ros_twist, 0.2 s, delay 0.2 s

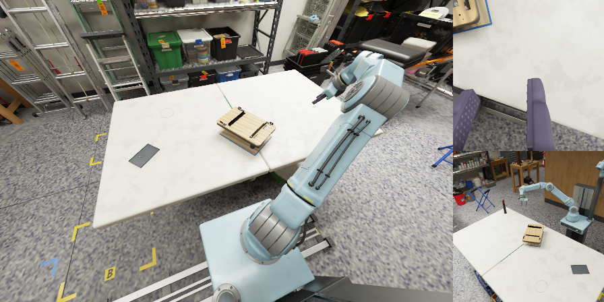R 486 -495 286, 41 23 -88, 50 -87 1, 46. Base. Camera 11 159 702, 59 -21 -78, -34 -94 0

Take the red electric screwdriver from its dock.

twist: {linear: {x: 0.000, y: 0.000, z: 0.000}, angular: {x: 0.00, y: 0.00, z: 0.00}}
gripper: {position: 0.046}
cmd_vel: {linear: {x: 0.000, y: -0.268}, angular: {z: 0.01}}
